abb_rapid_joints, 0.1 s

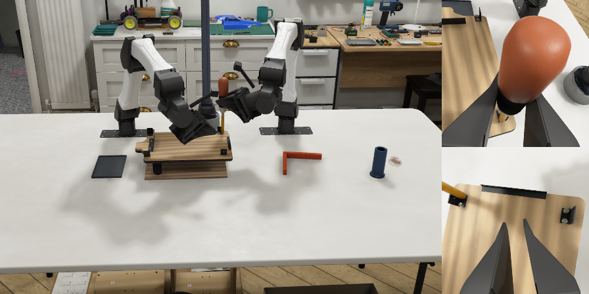R joints 27 30 77 74 50 98, 358 11 145, -30 57 -77, 93 35 -10, 17. L joints 21 2 113 67 27 90, 252 41 207, -34 -83 -45, -93 36 3, 29. Camera 1876 -40 835, -90 5 -44, 5 100 0
T_ROB_R: MoveAbsJ [26.9,29.8,76.8,74.2,50.0,97.8], vmax, fine, tool0;
T_ROB_R: g_MoveTo 17.4;
T_ROB_L: MoveAbsJ [21.3,2.1,113.1,66.5,27.0,90.0], vmax, fine, tool0;
T_ROB_L: g_MoveTo 29.1;

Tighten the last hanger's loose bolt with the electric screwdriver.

T_ROB_L: MoveAbsJ [21.3,1.8,113.1,66.6,27.0,90.0], vmax, fine, tool0;
T_ROB_L: g_MoveTo 18.9;
